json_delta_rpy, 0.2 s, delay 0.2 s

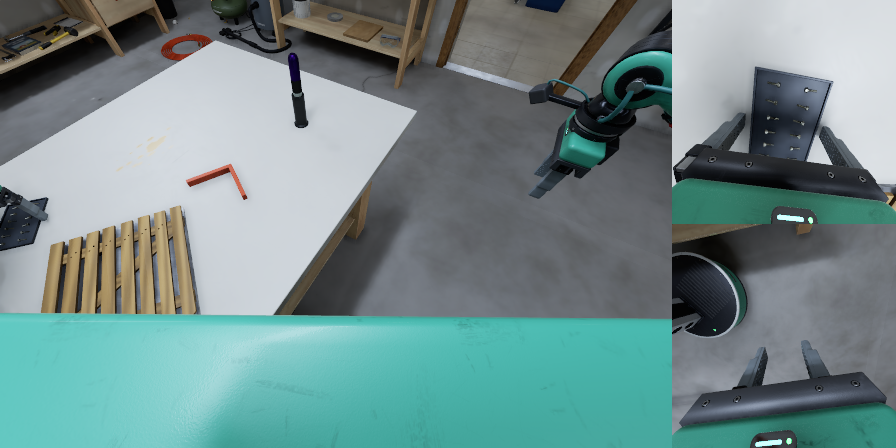R 461 -390 202, 0 -1 -100, 86 -50 0, 50. L 475 831 15, 0 0 -100, 29 -96 0, 110. Base. Camera 122 2 594, 52 0 -85, 1 -100 0

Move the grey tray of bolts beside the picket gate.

{"left": {"position": {"x": -0.2, "y": 0.3, "z": -0.5}}}
